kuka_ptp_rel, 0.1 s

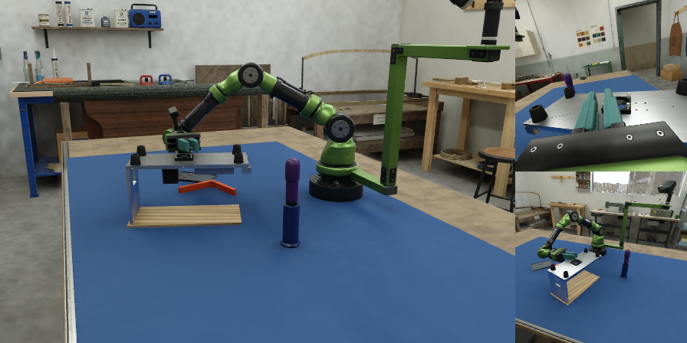R joints 26 56 3 79 19 142 -11, 466 4 192, 0 100 9, 100 0 1, 14. Camera 768 1223 473, -36 -89 -27, -93 38 1

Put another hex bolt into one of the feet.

PTP_REL {A1 0.94, A2 -0.75, A3 -0.72, A4 0.35, A5 -0.11, A6 -0.19, A7 0.25}
